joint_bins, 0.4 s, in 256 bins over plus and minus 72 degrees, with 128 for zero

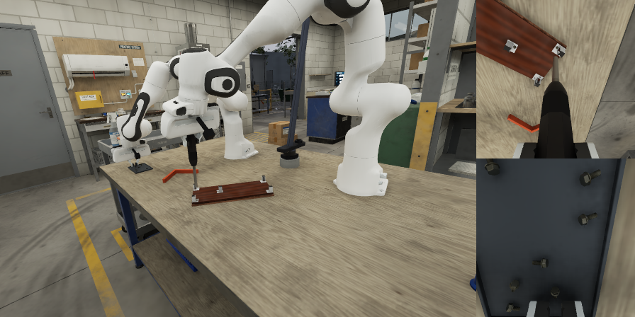R joints -13 40 -19 114 25 30 41, 562 -685 781, 0 0 -100, 100 -1 0, 10. L joints 7 14 28 120 13 40 -65, 551 0 1004, 0 -30 -95, 100 0 0, 28. Camera 923 667 1168, -62 -72 -30, -74 67 -7

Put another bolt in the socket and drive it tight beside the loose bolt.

127 129 128 128 129 128 128 31 128 128 128 128 128 128 128 0
